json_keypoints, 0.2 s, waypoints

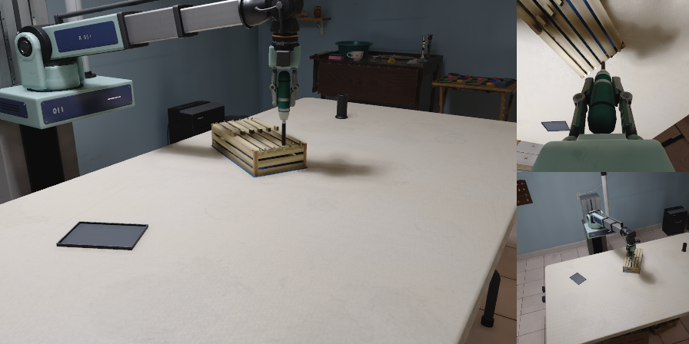R 772 161 195, -2 3 -100, 90 43 -1, 30. Base. Camera 1405 -873 449, -53 77 -35, 82 57 -1
{"arm": {"points": [774.9, 157.3, 315.1, 749.6, 149.9, 195.4, 794.6, 171.3, 194.9]}, "base": [0.0, 0.0, 0.000]}

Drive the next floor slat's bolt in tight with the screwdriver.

{"arm": {"points": [775.1, 157.2, 311.0, 763.0, 156.4, 191.2, 781.4, 165.1, 191.0]}}
